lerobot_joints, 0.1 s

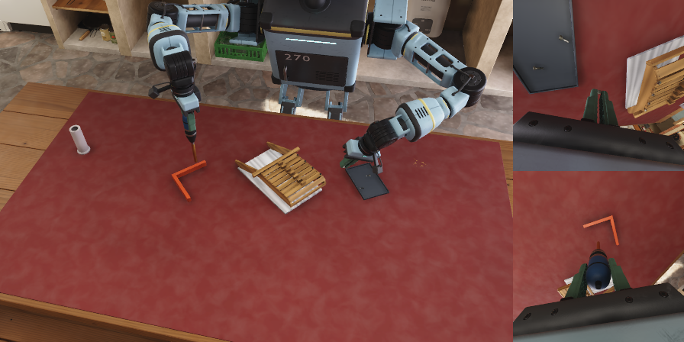R joints 143 45 -107 82 -72 94 -94, 566 -313 293, 0 0 -100, -77 -64 0, 36. L joints 106 55 -96 111 -78 60 -111, 437 173 72, -13 -47 -87, 37 -84 40, 6. Torso joints 399. Base. Camera 1561 153 1241, -65 -17 -74, -22 97 -3
{"right_j1.pos": 143.1, "right_j2.pos": 44.8, "right_j3.pos": -107.4, "right_j4.pos": 82.4, "right_j5.pos": -72.4, "right_j6.pos": 93.6, "right_j7.pos": -94.2, "right_grip.pos": 33, "left_j1.pos": 105.7, "left_j2.pos": 54.8, "left_j3.pos": -95.9, "left_j4.pos": 110.7, "left_j5.pos": -78.1, "left_j6.pos": 59.5, "left_j7.pos": -111.5, "left_grip.pos": 5, "t1.pos": 398.7, "forward.pos": 0.0, "left.pos": 0.0, "turn_left.pos": 0.0}

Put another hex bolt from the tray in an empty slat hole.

{"right_j1.pos": 143.2, "right_j2.pos": 44.8, "right_j3.pos": -107.3, "right_j4.pos": 82.4, "right_j5.pos": -72.3, "right_j6.pos": 93.7, "right_j7.pos": -94.2, "right_grip.pos": 24, "left_j1.pos": 106.3, "left_j2.pos": 54.5, "left_j3.pos": -95.9, "left_j4.pos": 117.2, "left_j5.pos": -89.1, "left_j6.pos": 55.4, "left_j7.pos": -112.8, "left_grip.pos": 0, "t1.pos": 398.8, "forward.pos": 0.0, "left.pos": 0.0, "turn_left.pos": 0.0}
